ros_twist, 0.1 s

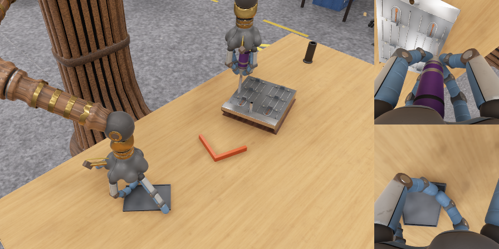R 681 -359 766, -1 0 -100, -18 98 0, 1, tips 0 -10 163, 146 0 158, 0 10 162, -146 0 157. L 638 221 951, 3 4 -100, -15 -99 -5, 18, tips 0 19 177, 24 0 178, 1 -18 177, -15 0 177. Base. Camera 1260 -660 1630, -53 51 -68, 69 72 0

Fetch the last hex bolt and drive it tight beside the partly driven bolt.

right_twist: {linear: {x: 0.000, y: 0.000, z: 0.000}, angular: {x: 0.00, y: 0.00, z: 0.00}}
right_gripper: {position: 0.000}
right_thumb: {thumb_x: 0.000, thumb_y: 0.000, thumb_z: 0.000}
right_index: {index_x: 0.000, index_y: 0.000, index_z: 0.000}
right_middle: {middle_x: 0.000, middle_y: -0.012, middle_z: -0.008}
right_ring: {ring_x: 0.000, ring_y: 0.000, ring_z: 0.000}
left_twist: {linear: {x: 0.000, y: 0.000, z: 0.000}, angular: {x: 0.00, y: 0.00, z: 0.00}}
left_gripper: {position: 0.003}
left_thumb: {thumb_x: 0.000, thumb_y: 0.000, thumb_z: 0.000}
left_index: {index_x: 0.000, index_y: 0.000, index_z: 0.000}
left_middle: {middle_x: 0.000, middle_y: 0.000, middle_z: 0.000}
left_ring: {ring_x: 0.000, ring_y: 0.000, ring_z: 0.000}
cmd_vel: {linear: {x: 0.000, y: 0.000}, angular: {z: 0.00}}
